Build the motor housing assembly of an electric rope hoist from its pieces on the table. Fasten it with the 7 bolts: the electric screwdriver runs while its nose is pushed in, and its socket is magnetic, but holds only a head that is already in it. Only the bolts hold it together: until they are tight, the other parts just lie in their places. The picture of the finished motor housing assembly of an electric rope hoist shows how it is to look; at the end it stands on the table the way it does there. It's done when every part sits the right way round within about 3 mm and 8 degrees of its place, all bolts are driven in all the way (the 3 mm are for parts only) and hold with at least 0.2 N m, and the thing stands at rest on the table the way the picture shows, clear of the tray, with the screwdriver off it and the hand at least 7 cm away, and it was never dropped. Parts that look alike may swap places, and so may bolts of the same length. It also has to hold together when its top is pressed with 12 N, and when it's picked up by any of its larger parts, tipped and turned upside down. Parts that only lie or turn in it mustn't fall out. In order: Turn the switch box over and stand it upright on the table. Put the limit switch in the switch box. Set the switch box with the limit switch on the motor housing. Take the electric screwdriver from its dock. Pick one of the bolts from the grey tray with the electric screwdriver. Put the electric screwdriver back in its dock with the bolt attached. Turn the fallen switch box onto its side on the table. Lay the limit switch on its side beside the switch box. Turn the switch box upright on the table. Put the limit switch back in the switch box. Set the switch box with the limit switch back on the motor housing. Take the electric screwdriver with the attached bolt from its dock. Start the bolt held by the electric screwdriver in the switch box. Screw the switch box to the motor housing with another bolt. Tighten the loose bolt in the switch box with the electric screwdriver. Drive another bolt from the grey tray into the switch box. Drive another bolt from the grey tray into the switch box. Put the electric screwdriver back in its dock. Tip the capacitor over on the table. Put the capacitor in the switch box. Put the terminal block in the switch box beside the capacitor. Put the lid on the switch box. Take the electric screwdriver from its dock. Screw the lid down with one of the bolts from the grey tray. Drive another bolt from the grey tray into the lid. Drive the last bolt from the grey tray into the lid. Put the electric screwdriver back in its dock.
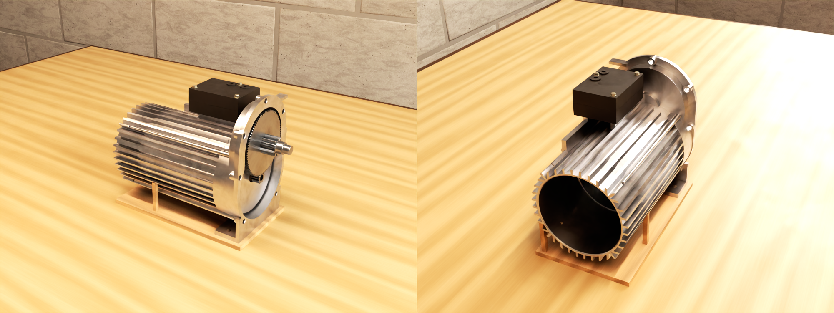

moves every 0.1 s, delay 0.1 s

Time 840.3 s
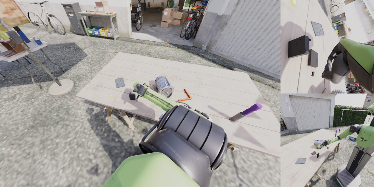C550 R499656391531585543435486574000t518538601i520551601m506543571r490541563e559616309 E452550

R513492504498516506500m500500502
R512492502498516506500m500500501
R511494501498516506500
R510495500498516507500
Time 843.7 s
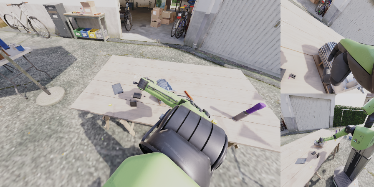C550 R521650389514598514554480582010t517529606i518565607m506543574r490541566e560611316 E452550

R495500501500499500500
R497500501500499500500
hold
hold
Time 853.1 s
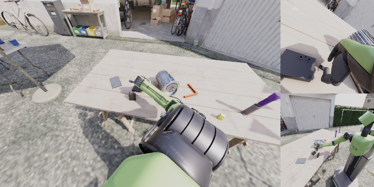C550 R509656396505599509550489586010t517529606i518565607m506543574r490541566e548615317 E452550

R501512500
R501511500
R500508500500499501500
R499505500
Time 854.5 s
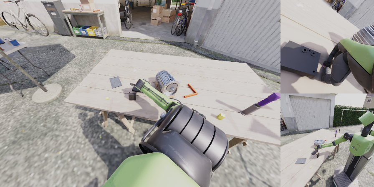C550 R509663396503600509545490589010t517530606i518565607m506543574r490541566e549617316 E452550

hold
hold
Rt501498502
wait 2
R501501500t502498502
hold
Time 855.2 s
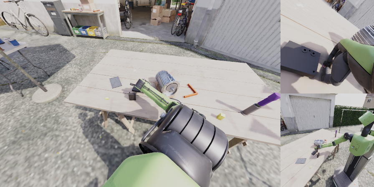C550 R509663396503600509545490589010t517529606i518565607m506543574r490541566e548617316 E452550

Rt502497502
hold
R500501500t502497502
hold
Rt501499502i500499500
Rt500504501i500495501
Rt500504500
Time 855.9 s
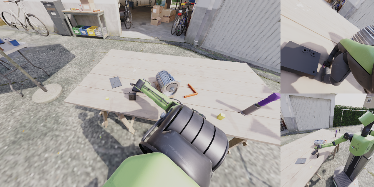C550 R509662396503600509545490589010t517529606i518564608m506543574r490541566e548617316 E452550

Ri501495500
Rt501503500i501495500
Ri501496499
Rt500502500
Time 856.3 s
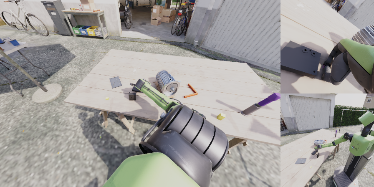C550 R509662396503600509545490589002t517533606i519558608m506543574r490541566e548617315 E452550

Rt500503500
Rt500499500
Rt500501499i500496498m500500499r500500499
Rt500503498i500495497m500500497r500500497
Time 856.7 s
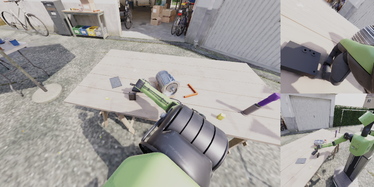C550 R509662396503600509545490589001t518534606i519557608m506543574r490541566e549617315 E452550

hold
Ri501496499m500500497r500500497
Rm500500497r500500497
Rt500504499m500500497
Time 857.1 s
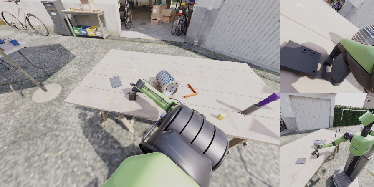C550 R509663396503600509545490589000t518535606i519556608m506543570r490541562e549617315 E452550

Rm500500497r500501497
Ri500496498m500500497
R501500500m500500497r500501497
R501497500m500500497
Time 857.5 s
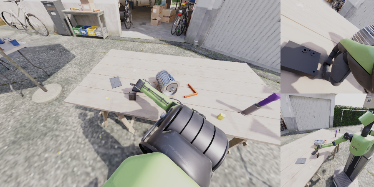C550 R509662396503600509545490589000t518535606i519556608m506544566r490542559e549617315 E452550

R500493500500500499500m500501498r500501498
R499488500500501499500m500501498
R499482500501501499500m500501499r500501499
R499477499501501498500
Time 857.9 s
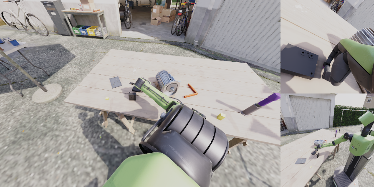C550 R509659396505599510546489588000t517535606i519555608m506545563r490543556e549616316 E452550

R500477499501501498500
R500486500t501505498i501494497
hold
hold
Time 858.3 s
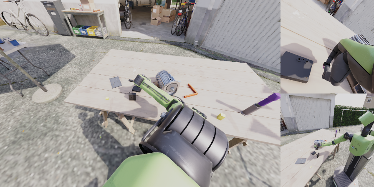C550 R509651396507599511547487587000t517535606i519555608m506545563r490543556e549614318 E452550

hold
Ri501495497
Rt500504498
hold
hold
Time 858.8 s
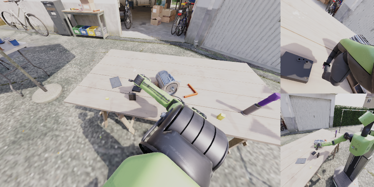C550 R509651396507599511547487587001t517534606i519555608m506545563r490543556e549614318 E452550

Rm500500501r500500501
hold
hold
hold
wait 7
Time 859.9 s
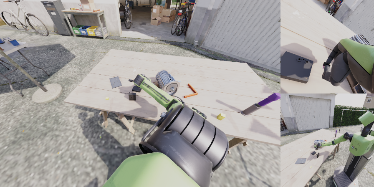C550 R509651396507599511547487587000t517534606i519555608m506545564r490543557e549614318 E452550

hold
hold
hold
hold
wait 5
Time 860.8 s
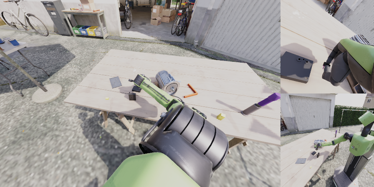C550 R509651396507599511547487587000t517534606i519555608m506545564r490543557e549614318 E452550

R503498503502498499500
R507496509504495498500
R511494515506492497500
R513492519509489497500
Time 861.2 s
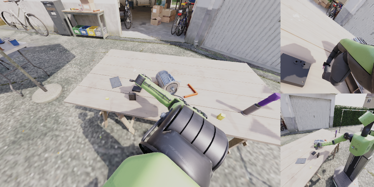C550 R511650399508598515542482589000t517534606i519555608m506545564r490543557e551613318 E452550

R513489520510487496500
R511487518509487496500
R508487516509486496500
R506487514508486496500
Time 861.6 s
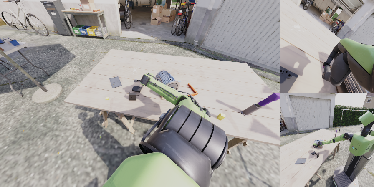C550 R516645407510595531523468592000t517534606i519555608m506545564r490543557e561607319 E452550

R504487513507485496500
R501488512507485496500
R499488509506485496500
R497488507506485496500
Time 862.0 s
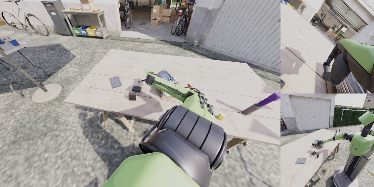C550 R517640413507590543499457590000t517535606i519555608m506545564r490543557e569599321 E452550

R496488505505484495500
R495489503504484495500
R493490501504484496500
R491491500503484496500
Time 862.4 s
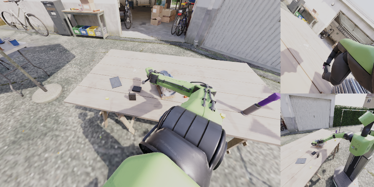C550 R515635415503586551475452584000t517535606i519555608m506545564r490543557e575590322 E452550

R490492498502484496500
R490494496502484496500
R489495494501484496500
R488496492501483496500
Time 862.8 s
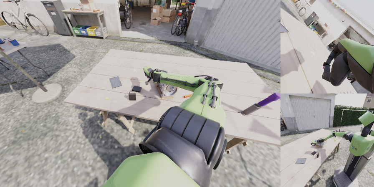C550 R511632414495584554452451573000t517535606i519555608m506545564r490543557e578580325 E452550

R487497490500483496500
R487498488499484496500
R487498486499484496500
R487499485499483496500
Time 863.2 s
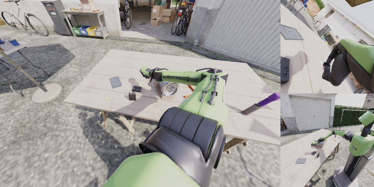C550 R505631408487585551432455558000t517535606i519555608m506545564r490543557e579571327 E452550

R488501484498483496500
R488501483497484496500
R488501482497484496500
R488502481496484496500
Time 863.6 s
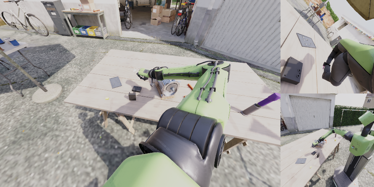C550 R499631401481587545417461540000t517535606i519555608m506545564r490543557e578563330 E452550

R490502479496484496500
R491503478496484496500
R492504477495484496500
R493504476494484496500
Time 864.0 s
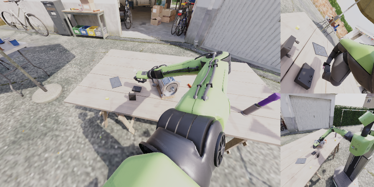C550 R495633391476591534407468520000t517535606i519555608m506545564r490543557e575555333 E452550

R495505475494484496500
R496505474494484496500
R496504473493485496500
R496504472493485496500
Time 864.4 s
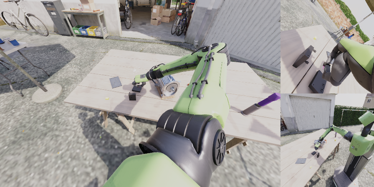C550 R493635379476595520403475499000t517535606i519555608m506545564r490543557e571549336 E452550

R498504472492485497500
R500503472492485497500
R501502473492486496500
R502501472491486496500
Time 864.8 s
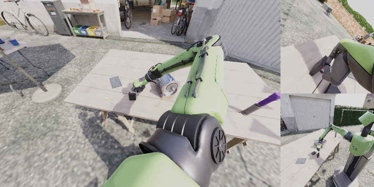C550 R493636366478597503404479480000t517535606i519555608m506545564r490543557e565544339 E452550

R502500472491486496500
R503499473491486496500
R503499475491488496500
R503499480493491497500
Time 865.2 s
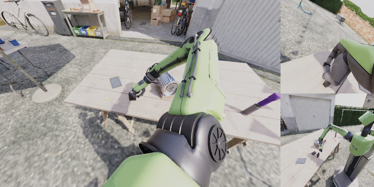C550 R494637353485598486409481463000t517535606i519555608m506545564r490543557e558540342 E452550

R503499488496494499500
R502500495
hold
hold
